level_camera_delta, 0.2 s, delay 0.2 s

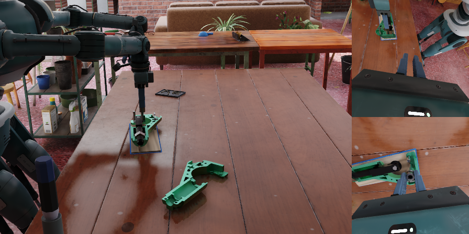R -135 503 1554, 0 100 0, -11 0 99, 21. L -208 402 1809, -23 57 -79, -96 0 28, 15. Base. Camera 591, -1 34 94, 100 2 0

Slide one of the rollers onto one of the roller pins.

R497511501500500500479 B500500500
